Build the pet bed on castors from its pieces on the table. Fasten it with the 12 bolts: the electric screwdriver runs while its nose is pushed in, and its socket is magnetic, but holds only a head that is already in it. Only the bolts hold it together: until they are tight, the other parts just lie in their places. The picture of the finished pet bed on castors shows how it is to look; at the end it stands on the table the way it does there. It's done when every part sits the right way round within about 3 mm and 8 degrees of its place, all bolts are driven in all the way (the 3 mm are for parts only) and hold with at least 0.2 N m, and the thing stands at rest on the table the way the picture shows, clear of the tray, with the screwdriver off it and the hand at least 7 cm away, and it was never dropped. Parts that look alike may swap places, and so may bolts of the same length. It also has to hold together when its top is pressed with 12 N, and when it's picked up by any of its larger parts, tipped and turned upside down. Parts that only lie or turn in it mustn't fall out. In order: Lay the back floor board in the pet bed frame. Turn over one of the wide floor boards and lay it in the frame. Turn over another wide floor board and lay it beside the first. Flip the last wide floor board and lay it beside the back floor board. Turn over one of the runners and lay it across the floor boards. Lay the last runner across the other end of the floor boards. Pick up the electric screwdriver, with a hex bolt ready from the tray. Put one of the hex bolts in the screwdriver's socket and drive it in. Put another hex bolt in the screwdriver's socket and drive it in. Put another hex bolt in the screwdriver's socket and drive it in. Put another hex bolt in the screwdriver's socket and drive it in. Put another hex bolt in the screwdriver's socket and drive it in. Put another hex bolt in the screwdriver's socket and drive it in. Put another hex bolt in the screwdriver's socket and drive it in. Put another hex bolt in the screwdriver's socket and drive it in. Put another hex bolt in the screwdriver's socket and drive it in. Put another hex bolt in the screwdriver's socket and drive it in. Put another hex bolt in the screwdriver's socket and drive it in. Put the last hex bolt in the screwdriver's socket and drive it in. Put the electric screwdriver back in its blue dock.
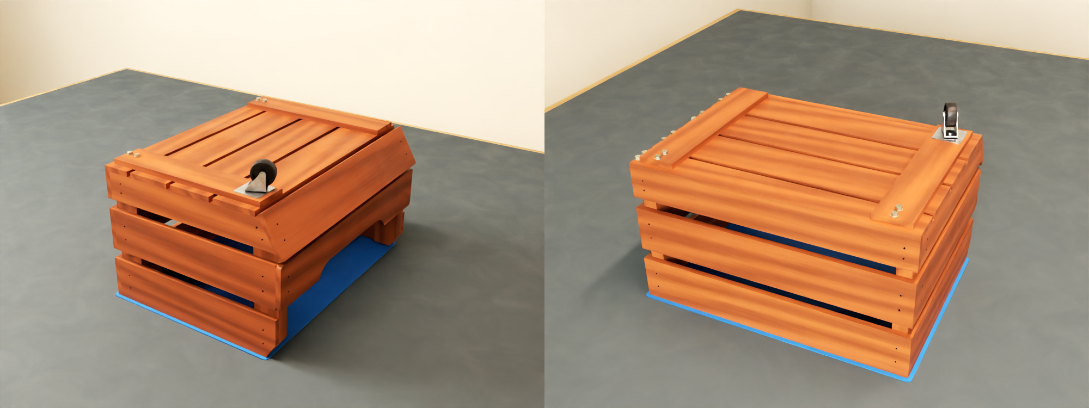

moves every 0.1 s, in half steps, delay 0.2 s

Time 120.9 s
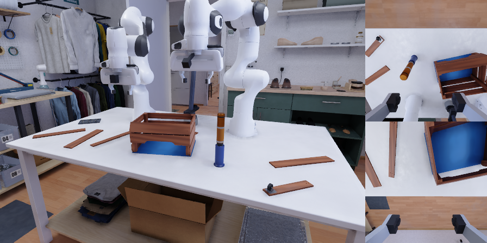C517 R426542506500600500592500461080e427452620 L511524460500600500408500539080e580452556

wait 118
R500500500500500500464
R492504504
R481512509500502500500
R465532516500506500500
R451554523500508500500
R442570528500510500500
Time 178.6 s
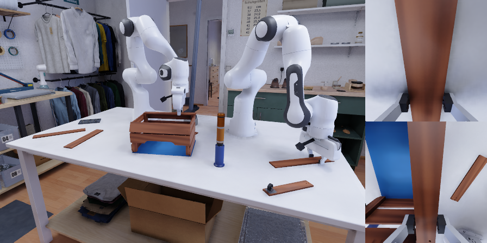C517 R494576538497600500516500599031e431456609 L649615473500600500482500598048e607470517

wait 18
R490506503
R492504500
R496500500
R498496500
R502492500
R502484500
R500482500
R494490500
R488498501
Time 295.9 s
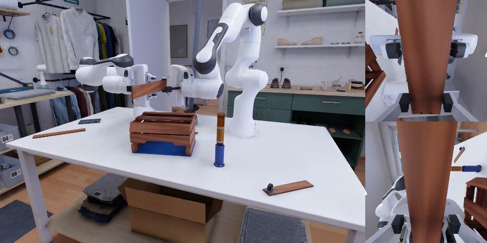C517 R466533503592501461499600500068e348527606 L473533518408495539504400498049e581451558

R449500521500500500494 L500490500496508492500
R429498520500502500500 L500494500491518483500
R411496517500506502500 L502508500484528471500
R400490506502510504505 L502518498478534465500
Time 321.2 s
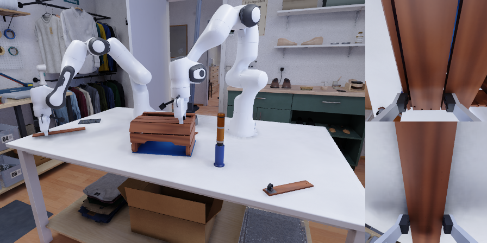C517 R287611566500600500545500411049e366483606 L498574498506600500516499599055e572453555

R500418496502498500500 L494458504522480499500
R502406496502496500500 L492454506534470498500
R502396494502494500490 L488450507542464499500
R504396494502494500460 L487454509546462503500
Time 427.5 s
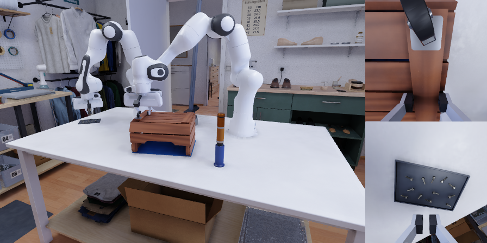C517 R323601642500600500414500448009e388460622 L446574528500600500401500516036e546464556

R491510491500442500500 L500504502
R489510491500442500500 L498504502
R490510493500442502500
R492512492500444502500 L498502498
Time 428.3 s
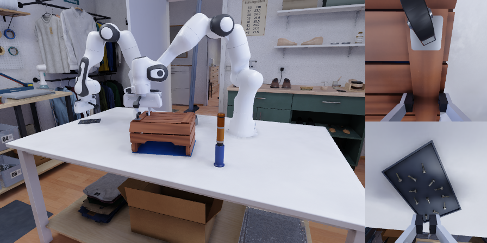C517 R319606639500600500484500401009e381463624 L446574528500600500401500516036e545464556

R498514496500482500500 L502502500
hold
L500504500
hold
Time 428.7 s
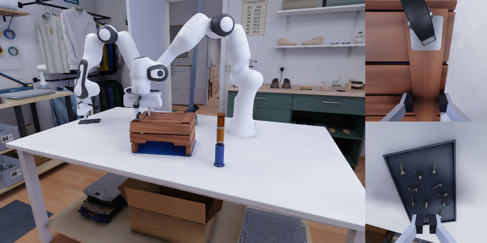C517 R318609638500600500506500400009e379465624 L446574528499600500401500516036e545464556

hold
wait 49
R500508500
R500518500
R500524500500502500500
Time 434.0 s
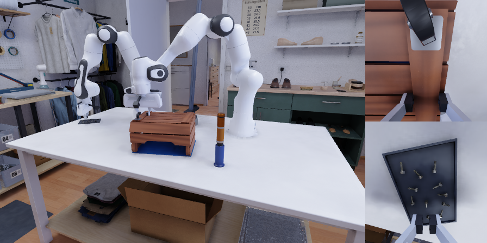C517 R318609638500600500506500400009e378465624 L446574528500600500401500516036e545464556

R500520500
R500512500
R500506500
hold
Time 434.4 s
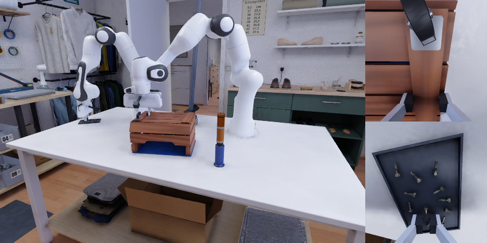C517 R318613638500600500505500400009e375468624 L446574528500600500401500516036e545464556

R500504500
hold
R502504500
hold
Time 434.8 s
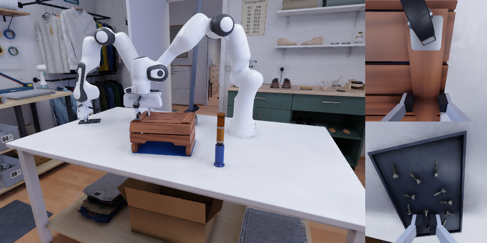C517 R318614638500600500505500400009e374468624 L446574528500600500401500516036e545464556

hold
hold
R500500500500500500497
hold
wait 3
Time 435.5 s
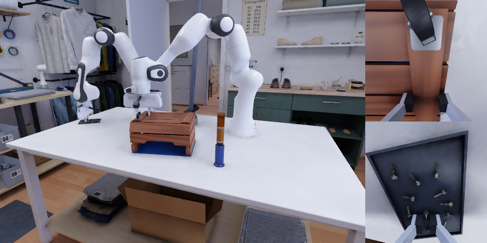C517 R318614638500600500505500400009e374468624 L446574528500600500401500516036e545464556

hold
R500500500500500500497
hold
hold
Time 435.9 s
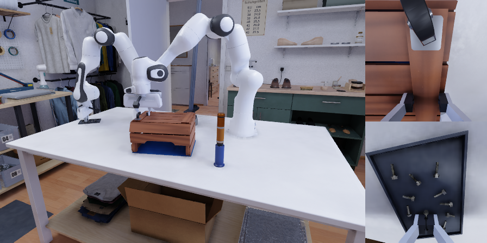C517 R318614638500600500505500400002e374468624 L446574528500600500401500516036e545464556

R500500500500500500505
hold
hold
hold
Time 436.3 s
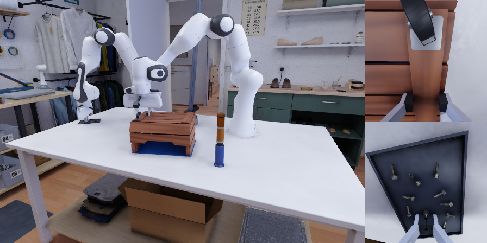C517 R318614638500600500505500400002e374468624 L446574528500600500401500516036e545464556

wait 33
L500504502500500500514
L500504502500500500506
hold
hold
R500498500
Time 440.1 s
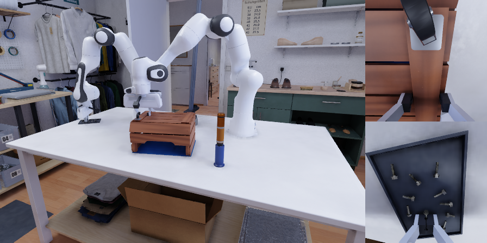C517 R318614638500600500505500400002e374468624 L446575528500600500401500516042e545464556

R500490500
R504482496500500496500 L500496498
R513474485499502486500 L500490498
R530468470500506474500 L502482498500502500518
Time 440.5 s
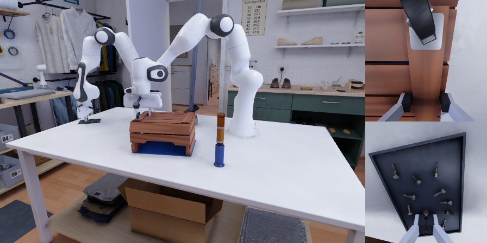C517 R319612637501600500505500400002e376467624 L446575528500600500401500516042e545464556

R551464449501508458500 L508474496500504500500
R568466434501508446500 L519468485500512500500
R576470427500510442500 L542466465500526500500
R578474425499510442500 L561468450500536500500
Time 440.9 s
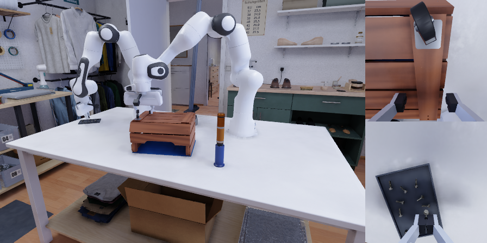C517 R329606628528596499499500400002e384463620 L448570527500600500402500521060e548462556

R577476421497510446500 L572470440500542500500
R577480419495510448500 L576474437500544500500
R573482419493508450500 L580478437500542500500
R571484418493508452500 L580480437500542498500
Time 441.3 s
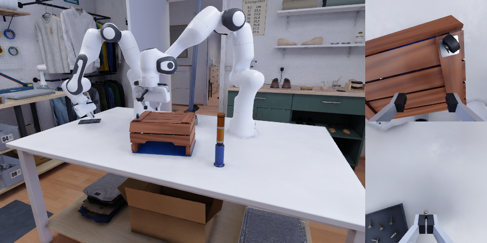C517 R345601612561579495492501400002e384463617 L463563515499600500413499549060e560457555

R569484416493508456500 L578482437500542498500
R569486414494508460500 L576482435500542498500
R565488414494508462500 L578484435500540498500
R565490412494508464500 L580484433500540500500
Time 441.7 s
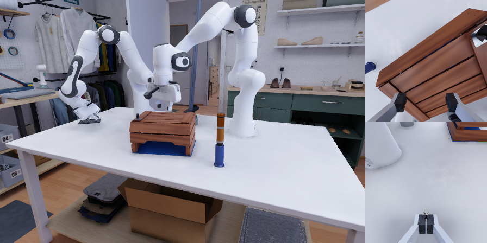C517 R360598594582556489487500401002e381467611 L480560501499600500433500574060e570453556

R565488410494508468500 L580484435500540500500
R565488410494508470500 L580482437500540498500
R565490412492506474500 L581482441500540498500
R567490416493506476500 L583482443500538500500
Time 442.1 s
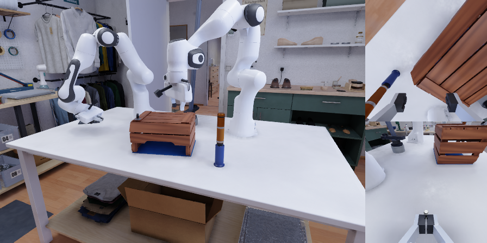C517 R374595576592535484482501402002e379472605 L497556488500600500459499591060e578452556

R571492420495506478500 L587484447500538500500
R574494423495506480500 L589484451500538498500
R578494427495504484500 L592484456498538498500
R582494435497504488500 L594488462498536500500
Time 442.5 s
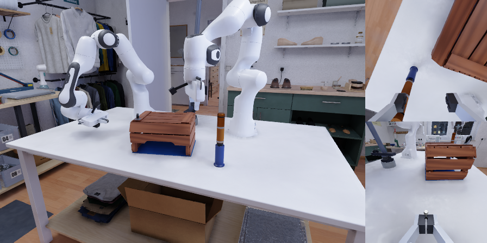C517 R389593559596519480479500402002e380475599 L515552476500600501488499599060e586451558

R585496445497504490500 L592494468500532500500e543500509
R582498457 L581500475500526498500
R562498472 L555510485500518498500
R541500485500502498500 L530516492500508500500
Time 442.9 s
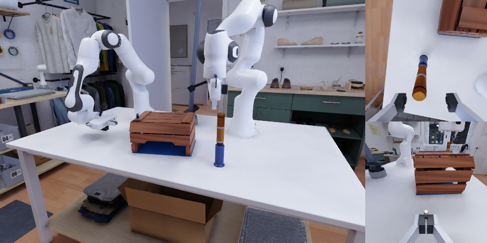C517 R406592547597512478478500402002e384475594 L534551469500600500513500599060e594451560

R518500493 L512512497500502500500
hold
hold
R500500500
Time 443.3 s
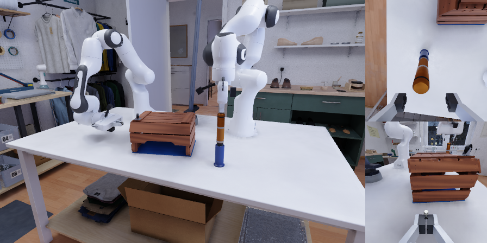C517 R411592545597511478478500403002e385475593 L539553468500600500517500599060e595451560

hold
L500500500
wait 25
L498504500
L498514496
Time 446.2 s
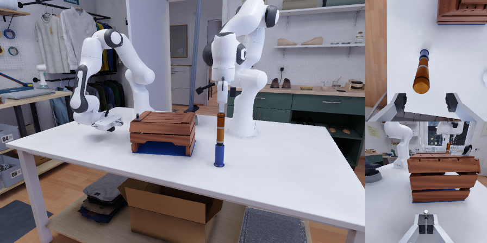C517 R411592545597511478477500403002e385475593 L538553468500600500517500599060e595451560

L496524492
L495532490
L496536492
L498540496
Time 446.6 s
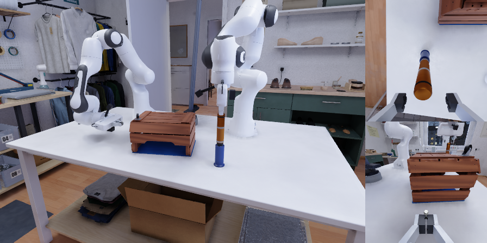C517 R411592545597511478477500403002e385475593 L537557467500600500517500599060e591451557

L500538498
L500534500
L500528500
L500518500
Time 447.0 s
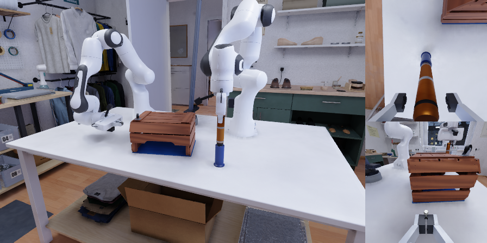C517 R411592545597511478477500403002e385475593 L537565466500600500517500599060e586452554

L500510500
L500504500
hold
L500502500500500498460
